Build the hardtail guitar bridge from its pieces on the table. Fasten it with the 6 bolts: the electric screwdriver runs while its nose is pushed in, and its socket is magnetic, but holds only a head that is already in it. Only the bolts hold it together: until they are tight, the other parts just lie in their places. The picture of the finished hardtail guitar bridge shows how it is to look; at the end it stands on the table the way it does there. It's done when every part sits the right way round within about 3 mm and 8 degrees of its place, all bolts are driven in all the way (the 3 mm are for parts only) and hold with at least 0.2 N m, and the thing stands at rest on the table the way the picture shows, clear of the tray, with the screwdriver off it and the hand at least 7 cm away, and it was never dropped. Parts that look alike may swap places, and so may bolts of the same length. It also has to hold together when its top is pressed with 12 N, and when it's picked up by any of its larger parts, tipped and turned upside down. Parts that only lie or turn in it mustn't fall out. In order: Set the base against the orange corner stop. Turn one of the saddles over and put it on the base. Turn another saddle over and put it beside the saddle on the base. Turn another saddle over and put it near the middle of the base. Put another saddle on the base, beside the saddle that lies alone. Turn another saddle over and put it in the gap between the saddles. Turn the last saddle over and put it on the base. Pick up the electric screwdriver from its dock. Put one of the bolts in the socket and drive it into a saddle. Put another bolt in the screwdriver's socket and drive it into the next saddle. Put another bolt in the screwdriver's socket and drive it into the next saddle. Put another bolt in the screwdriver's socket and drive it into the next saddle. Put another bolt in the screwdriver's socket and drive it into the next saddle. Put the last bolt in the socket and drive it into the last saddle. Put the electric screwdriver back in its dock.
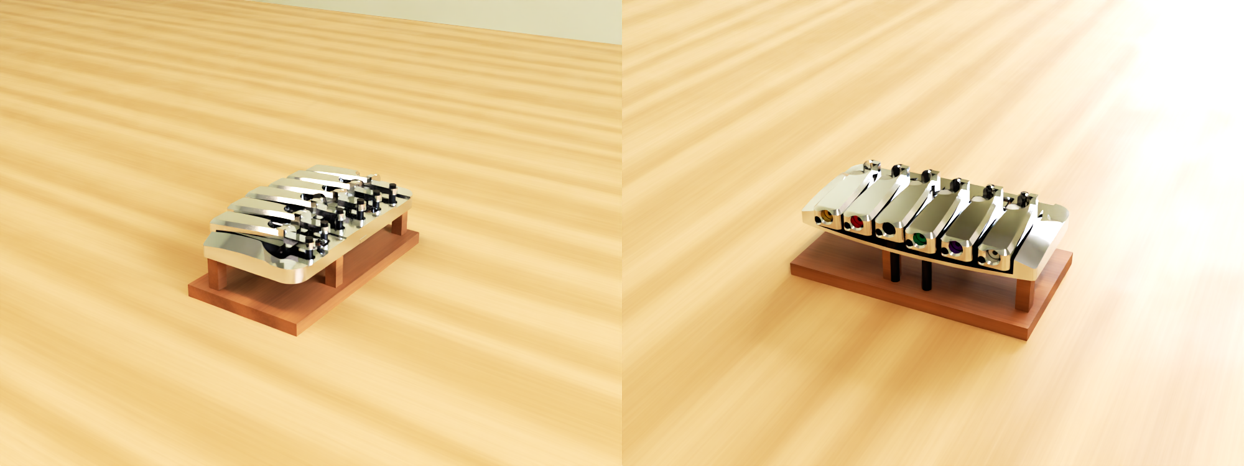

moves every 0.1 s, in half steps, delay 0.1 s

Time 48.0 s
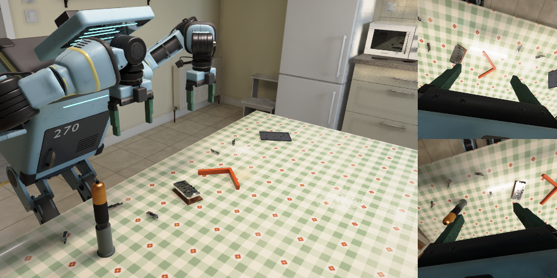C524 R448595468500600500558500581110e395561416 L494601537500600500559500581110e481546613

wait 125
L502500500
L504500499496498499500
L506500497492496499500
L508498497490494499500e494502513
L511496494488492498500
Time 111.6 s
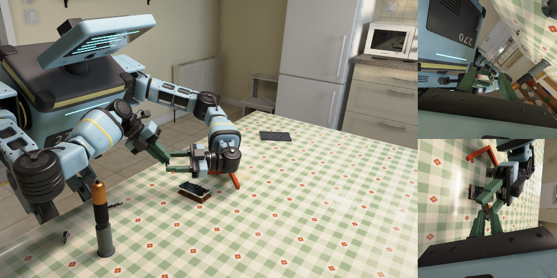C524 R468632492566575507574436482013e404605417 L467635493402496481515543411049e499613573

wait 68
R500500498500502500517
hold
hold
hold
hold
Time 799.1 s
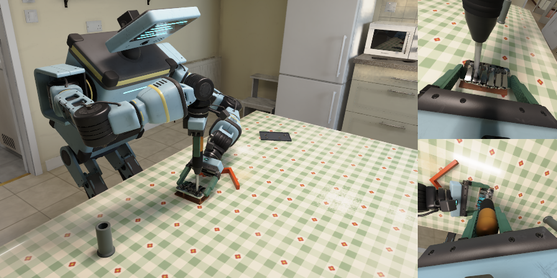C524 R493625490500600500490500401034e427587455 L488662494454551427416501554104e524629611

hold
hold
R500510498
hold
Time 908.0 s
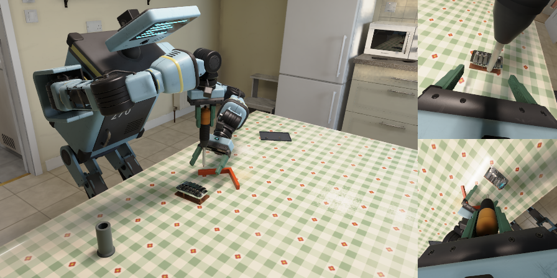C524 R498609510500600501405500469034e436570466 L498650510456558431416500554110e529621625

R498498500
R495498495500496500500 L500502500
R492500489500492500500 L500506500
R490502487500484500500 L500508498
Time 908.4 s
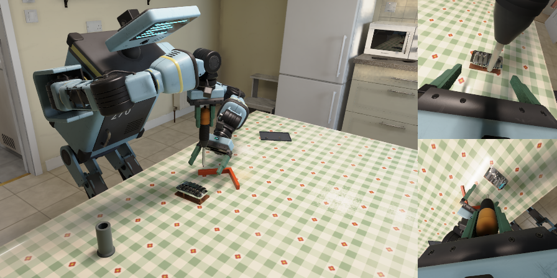C524 R497609509500600501406500466034e435570465 L498650510457558431416500554110e529621625

R490504487500476500500 L497510496
R490502485500470500500 L495510493
R490502485500466500500 L490508487498500500500
R488504486500464498500 L487506480496500503500
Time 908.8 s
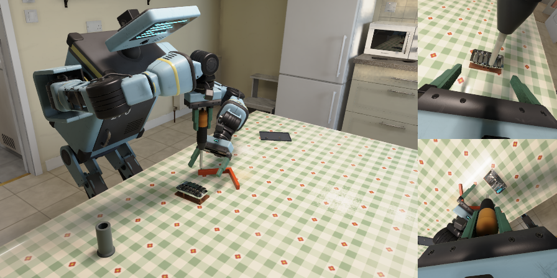C524 R495610506499600501413500450034e433572462 L497652509456558431416500554110e529622623

R488504484500464498500 L484506476496500503500
R488504484500464500500 L484506474496500503500
R488504484500464502500 L482508472494500503500
R490504485500464500500 L480510471494500503500
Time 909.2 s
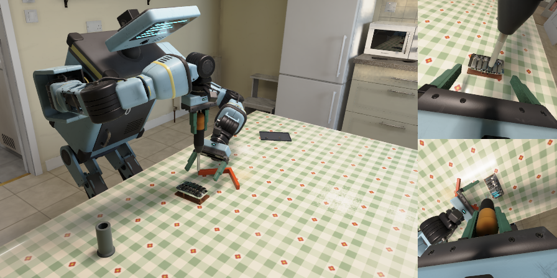C524 R492612502499600501433500426034e430574459 L494654503455555429416500554110e527625618

R490502487500464500500e484490490 L480510471494500503500
R488504486500464500500e481482491 L482512472494500503500
R490504485500464500500 L484514476496500503500e491518481
R488508486500464500500 L488518484498500502500
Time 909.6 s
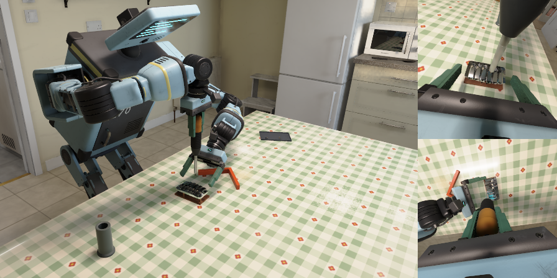C524 R490614499499600501455500410034e427573457 L489658497454552428416500554110e525629613

R490500487500464498500 L494510485
R488510488500464500500 L493522493
R490508487500466500500 L497516496
R490516489500472500500 L498514498
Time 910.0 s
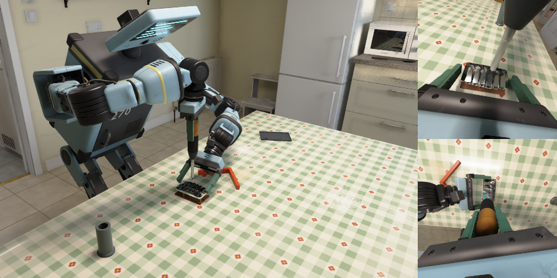C524 R488615496500600501481501402034e424574455 L488660495454551427416500554110e523631611

R493522491500480500500 L497510496
R495524493 L497508496
R498520498
L500502500
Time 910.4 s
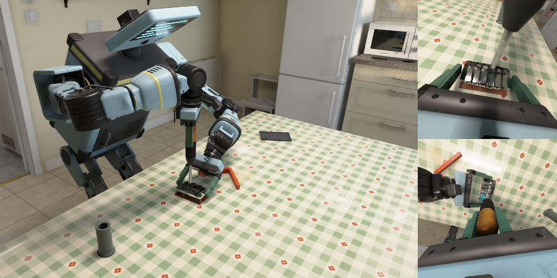C524 R487620494500600501490501401034e423578453 L488662494454551427416500554110e522632611

R500500502
hold
L500500500500500500489
hold
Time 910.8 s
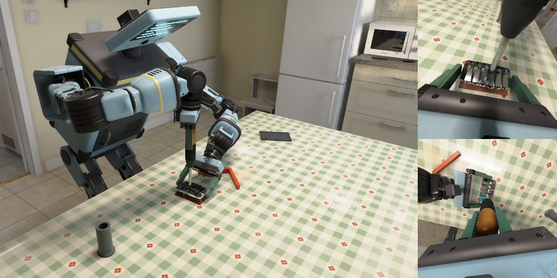C524 R487621494500600501490501401034e423578453 L488662494454551427416500554104e522632611

hold
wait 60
R502498498
R504500497
R502502498
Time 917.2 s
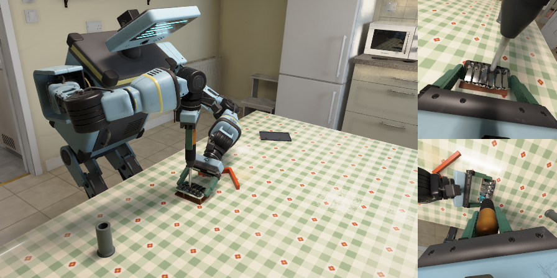C524 R487621494500600501490501401034e423578453 L488662494454551427416500554104e522632611

R500504500
hold
R498502502
R498504502
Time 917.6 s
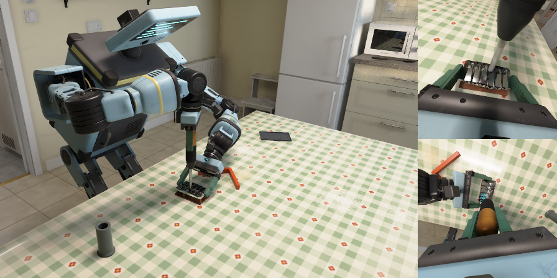C524 R487622494500600501490501401034e423578453 L488662494454551427416500554104e522632611

R500504500
R502502500
R500502500
R500498500
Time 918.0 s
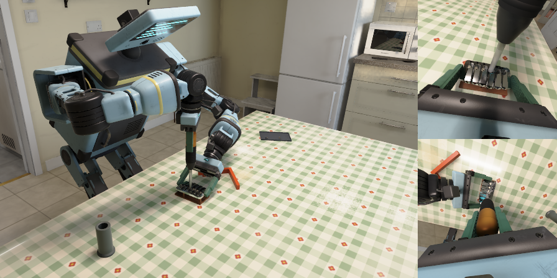C524 R487622494499600501490501401034e423579453 L488662494454551427416500554104e522632611

hold
R500498500
hold
hold
hold
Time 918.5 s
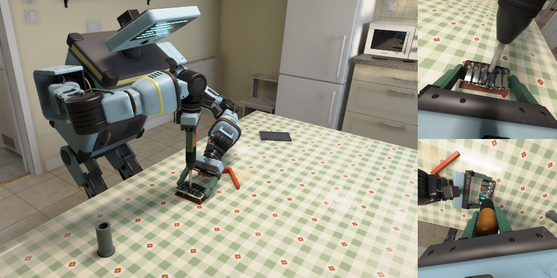C524 R487622494500600501490501401034e423579453 L488662494454551427416500554104e522632611

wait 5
R502498498
hold
hold
R500500500
hold
hold
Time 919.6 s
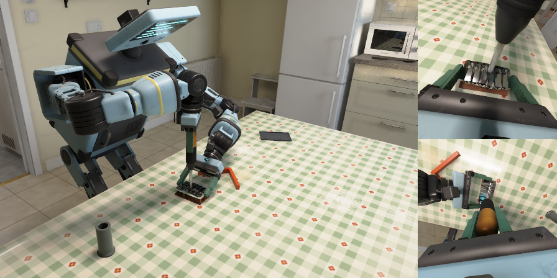C524 R488623494499600501490501401034e423579453 L488662494454551427416500554104e522632611

hold
hold
R498500500
hold
R496498503
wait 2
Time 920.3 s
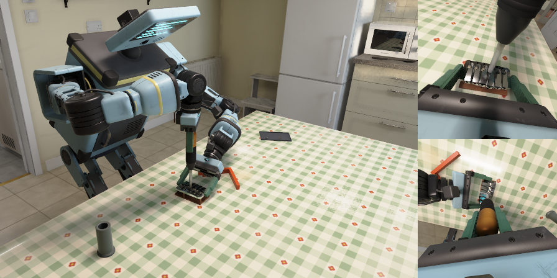C524 R487623494500600500490500401034e423579453 L488662494454551427416500554104e522632611

hold
R500498500
R502500500
hold
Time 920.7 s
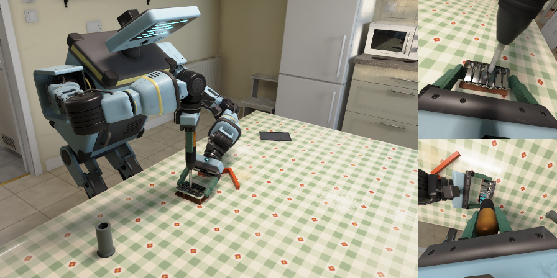C524 R487623494500600501490501401034e423579453 L488662494454551427416500554104e522632611

hold
R500498500
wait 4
Re510552503
hold
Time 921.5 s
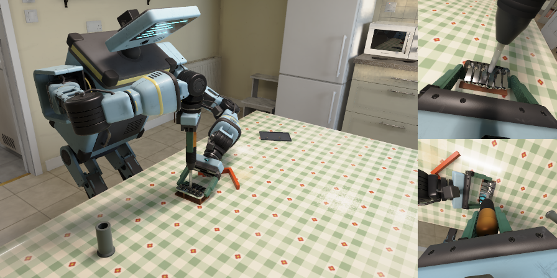C524 R487622494500600500490500401034e424583453 L488662494454551427416500554104e522632611

R500500498500500500500
hold
R498502500
R498506500
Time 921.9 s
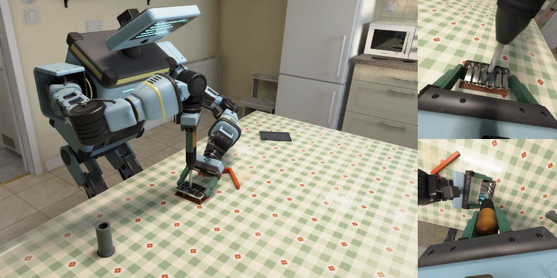C524 R487623494500600501490501401034e424586453 L488662494454551427416500554104e522631611

R498508500
R500508498
R500508498
R500508500
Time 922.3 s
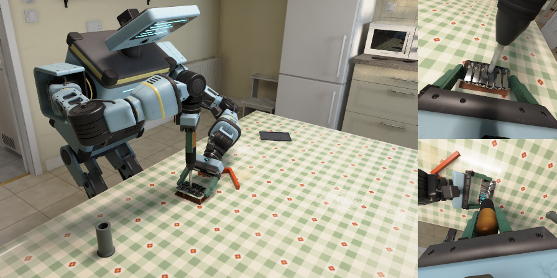C524 R487623494500600501490501401034e424586453 L488662494454551427416500554104e522631611

R500508500
R500508500
R500508500
R500510500
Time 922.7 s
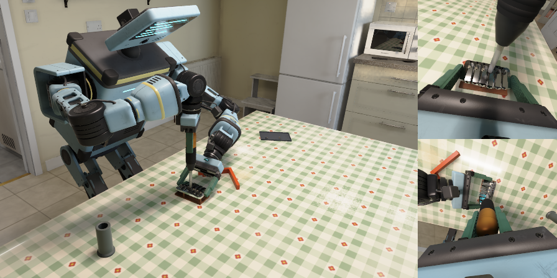C524 R487623494500600501490501401034e424586453 L488662494454551427416500554104e522631611

hold
hold
R498508500
R496510501498500498500
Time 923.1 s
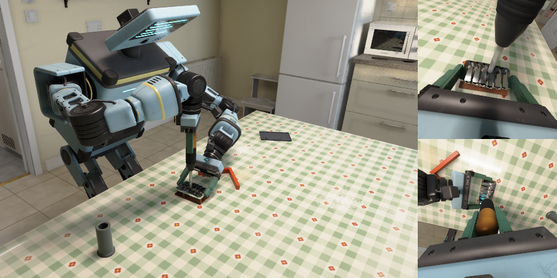C524 R487624494500600500490500401034e424586453 L488662494454551427416500554104e522631611

R494510503497500496500
R494508503497500496500
R496508503495500497500
R496510503495500497500
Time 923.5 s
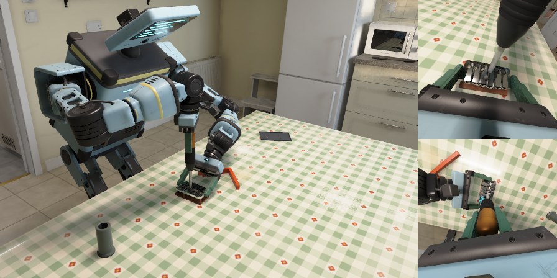C524 R486624495503600499490499401034e423586453 L488662494454551427416500554104e522631611

R496510503497500496500
R496510501497500496500
R496510501497500496500
R496510501
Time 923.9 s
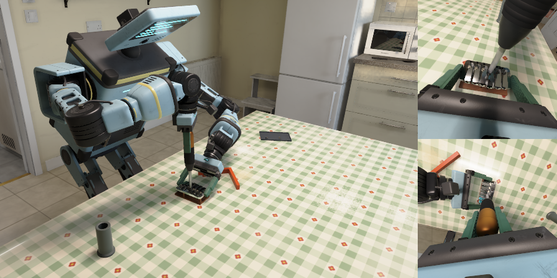C524 R485624495506600497490497401034e422586452 L488662494454551427416500554104e522631611

hold
hold
hold
hold
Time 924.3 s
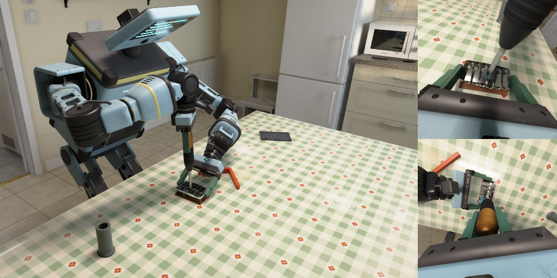C524 R485624495506600497490497401034e422586452 L488662494454551427416500554104e522631611

R500510500
hold
hold
hold
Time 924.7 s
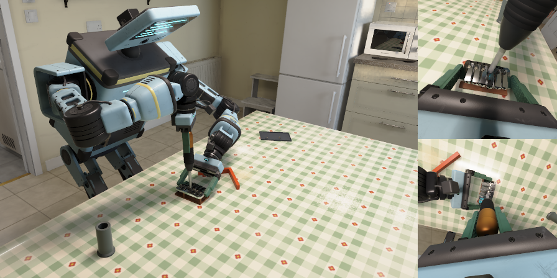C524 R485624496506600496490497401034e422586452 L488662494454551427416500554104e522631611

hold
R500510500
hold
hold
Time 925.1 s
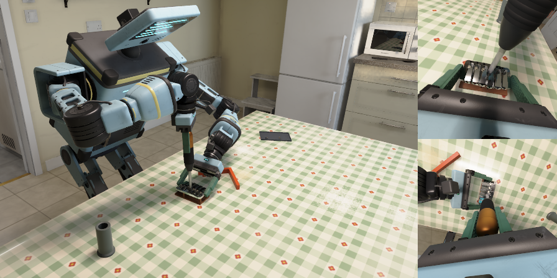C524 R485624496506600496490497401034e422586452 L488662494454551427416500554104e522631611

hold
R500510498
hold
hold
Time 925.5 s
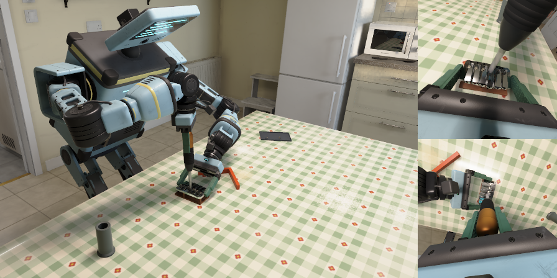C524 R485625495506600497490497401034e422587452 L488662494454551427416500554104e522631611

R500510500
hold
hold
hold
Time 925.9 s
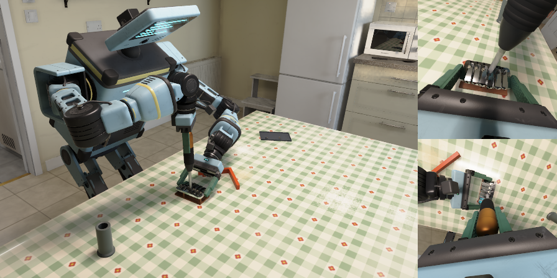C524 R485625496506600497490497401034e422587452 L488662494454551427416500554104e522631611

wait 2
Re514572510
hold
R500512498500500500500
hold
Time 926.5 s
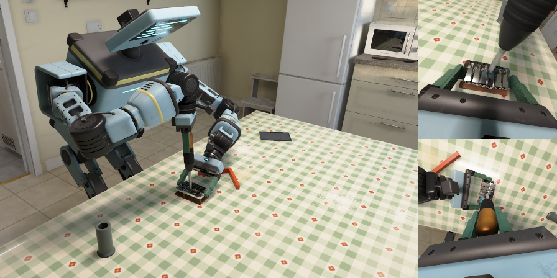C524 R485625496506600497490497401034e424595453 L488662494454551427416500554104e522632611

hold
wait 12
R500508498
R500500498e497490496
R500486498e497474496
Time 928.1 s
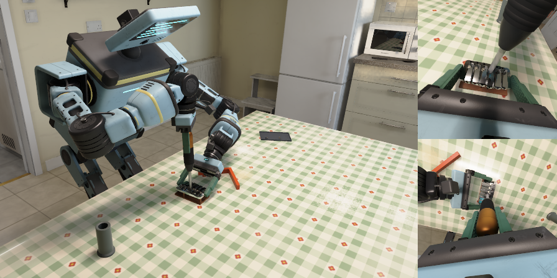C524 R485624495506600497490497401034e424594453 L488662494454551427416500554104e522632611

R500468500501500504500e500456500
R502450500503500506500e505442503
R508442497505500507500e507438507
R513450492505500507500e507446509 L500500500500500500514e502504500
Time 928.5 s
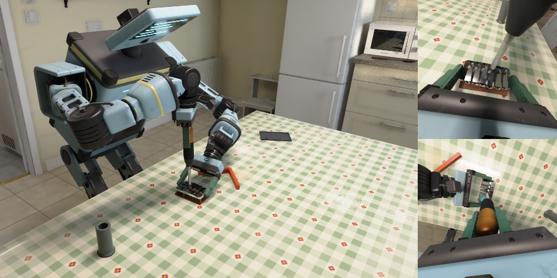C524 R486616495502600499490499400034e424584454 L488662494454551427416500554104e522631611

R513462492503500504500e505456507
R506482497
R504486499500500500500
L500500502
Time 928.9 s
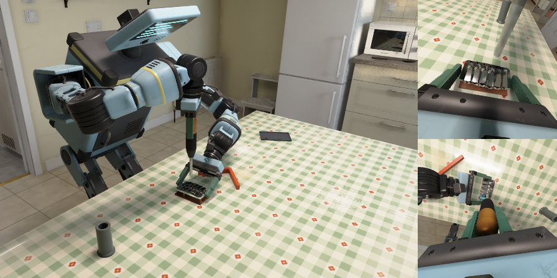C524 R488610494500600500490500400034e425578455 L488662494454551427416501554110e522631611

L503488506
L510474513
L522460525502498502500
L534454540505494505500
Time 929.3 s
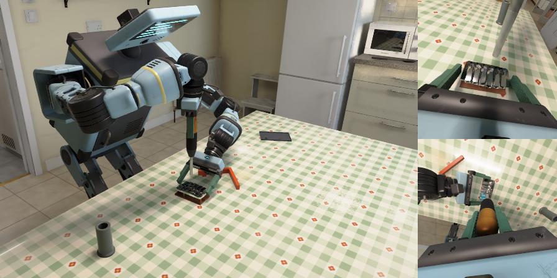C524 R488610494500600500490500400034e425578455 L490657497454551428416500554110e524629614

L544462554512488512500
L547474558519482518500
L542484553521480519500
L534490544521478521460
